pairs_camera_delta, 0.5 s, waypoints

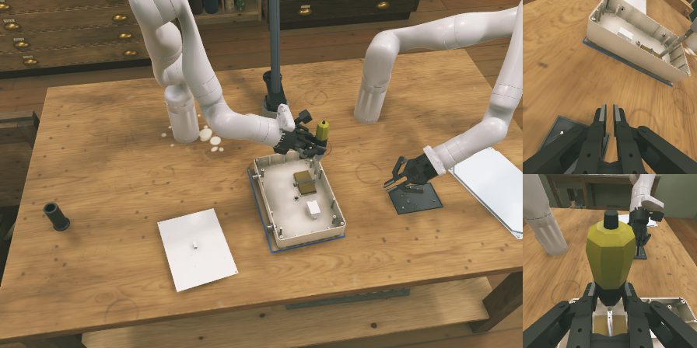R 159 -86 1250, 84 16 52, 23 76 -61, 33. L 400 34 1319, -74 49 46, -44 -87 22, 10. Camera 1131, 0 -61 -79

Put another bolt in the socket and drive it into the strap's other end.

R: position x=-1 y=+7 z=+8 rotation rx=+0.1 ry=-0.1 rz=+0.0 grip=-9 | L: position x=+28 y=+0 z=-2 rotation rx=+14.4 ry=-1.9 rz=-15.6 grip=+1
